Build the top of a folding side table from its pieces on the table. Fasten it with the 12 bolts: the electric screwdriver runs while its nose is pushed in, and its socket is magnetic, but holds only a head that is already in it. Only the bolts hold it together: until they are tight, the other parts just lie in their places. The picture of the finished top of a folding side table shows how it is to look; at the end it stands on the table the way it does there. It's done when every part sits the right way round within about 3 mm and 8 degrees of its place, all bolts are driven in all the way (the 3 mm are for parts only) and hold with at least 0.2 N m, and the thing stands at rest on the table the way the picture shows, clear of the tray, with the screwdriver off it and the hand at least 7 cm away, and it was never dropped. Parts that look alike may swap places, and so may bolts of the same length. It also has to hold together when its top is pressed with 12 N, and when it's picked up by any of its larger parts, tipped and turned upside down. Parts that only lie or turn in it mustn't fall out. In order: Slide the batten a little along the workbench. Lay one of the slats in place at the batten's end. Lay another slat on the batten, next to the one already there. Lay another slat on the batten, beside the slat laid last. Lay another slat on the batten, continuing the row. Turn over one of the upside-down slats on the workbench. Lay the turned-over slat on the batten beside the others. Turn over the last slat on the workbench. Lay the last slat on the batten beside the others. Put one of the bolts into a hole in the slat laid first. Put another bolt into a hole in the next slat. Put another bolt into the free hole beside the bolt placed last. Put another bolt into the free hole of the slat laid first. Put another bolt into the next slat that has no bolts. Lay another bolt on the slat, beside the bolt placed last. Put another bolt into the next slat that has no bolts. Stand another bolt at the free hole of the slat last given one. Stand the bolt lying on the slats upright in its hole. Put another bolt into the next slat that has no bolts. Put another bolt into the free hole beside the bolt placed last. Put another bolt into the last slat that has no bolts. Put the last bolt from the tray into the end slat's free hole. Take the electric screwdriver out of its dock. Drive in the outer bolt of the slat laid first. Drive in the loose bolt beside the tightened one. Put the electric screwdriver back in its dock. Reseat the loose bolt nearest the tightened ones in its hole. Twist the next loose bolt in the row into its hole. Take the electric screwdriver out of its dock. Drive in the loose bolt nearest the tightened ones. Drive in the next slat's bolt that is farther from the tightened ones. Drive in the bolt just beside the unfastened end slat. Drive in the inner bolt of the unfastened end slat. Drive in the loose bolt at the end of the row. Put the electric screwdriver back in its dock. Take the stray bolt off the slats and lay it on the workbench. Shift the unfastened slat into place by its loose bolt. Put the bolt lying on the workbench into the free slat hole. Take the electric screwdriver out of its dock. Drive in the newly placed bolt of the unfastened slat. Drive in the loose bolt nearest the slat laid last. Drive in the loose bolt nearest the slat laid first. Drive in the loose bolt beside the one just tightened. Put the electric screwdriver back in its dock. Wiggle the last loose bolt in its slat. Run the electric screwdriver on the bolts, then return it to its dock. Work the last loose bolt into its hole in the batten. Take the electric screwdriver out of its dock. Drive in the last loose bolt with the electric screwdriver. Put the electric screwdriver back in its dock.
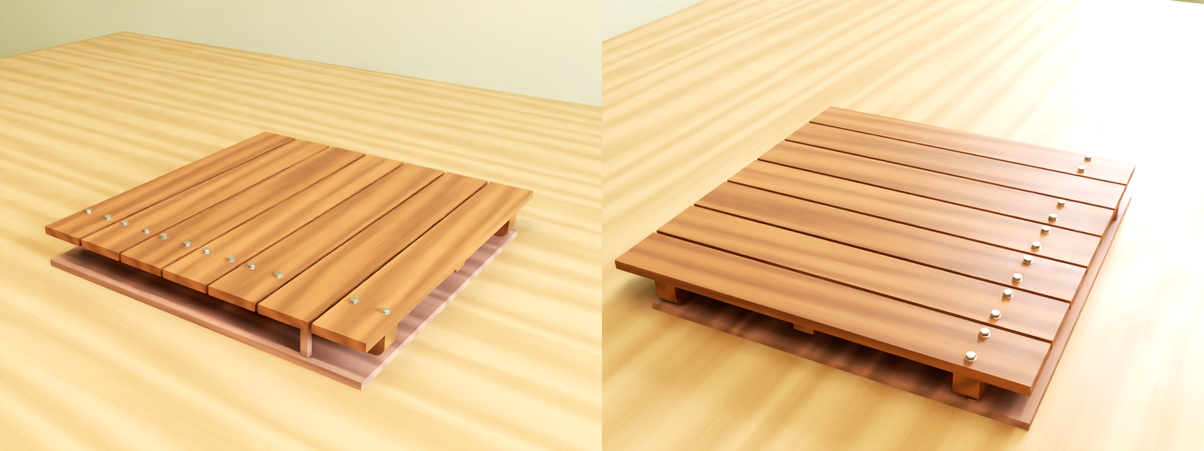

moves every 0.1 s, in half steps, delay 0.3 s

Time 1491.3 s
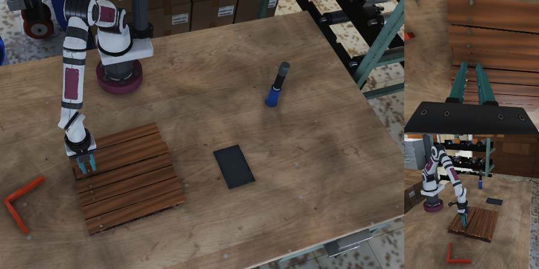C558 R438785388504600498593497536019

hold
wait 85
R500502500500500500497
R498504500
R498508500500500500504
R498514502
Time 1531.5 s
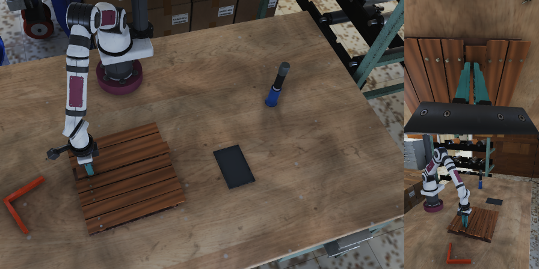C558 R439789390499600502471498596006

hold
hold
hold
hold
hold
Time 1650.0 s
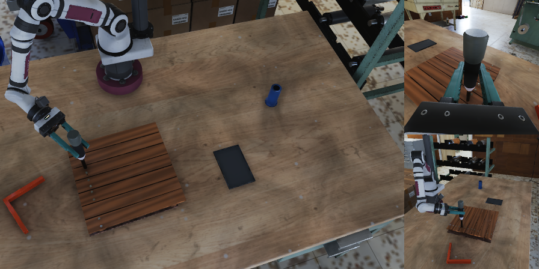C558 R438758390575530441439500421030

hold
hold
hold
hold
hold
hold
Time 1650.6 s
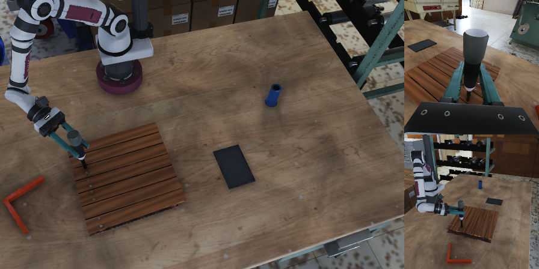C558 R438758390575530441439500421030

hold
hold
hold
hold
hold
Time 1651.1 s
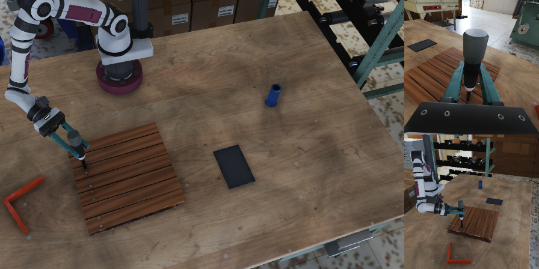C558 R438758390575530441439500421030

hold
hold
hold
hold
hold
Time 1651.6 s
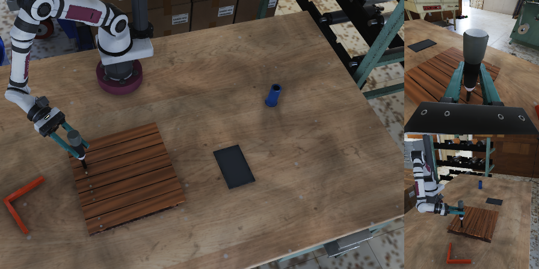C558 R438758390575530441439500421030

hold
hold
hold
hold
hold
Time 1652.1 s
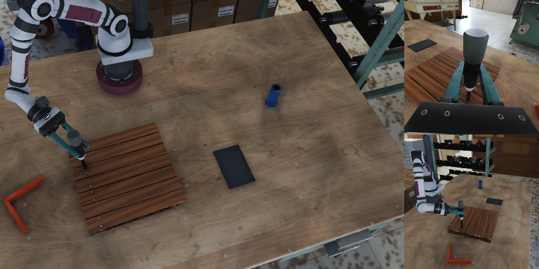C558 R438758390575530441439500421030

hold
hold
hold
hold
hold
hold
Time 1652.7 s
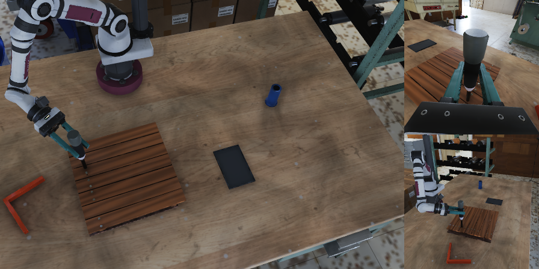C558 R438758390575530441439500421030

hold
hold
hold
hold
hold
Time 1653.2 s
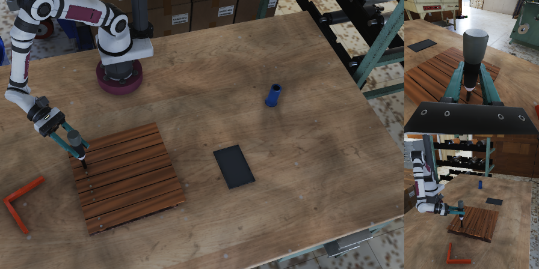C558 R438758390575530441439500421030

hold
hold
hold
hold
hold
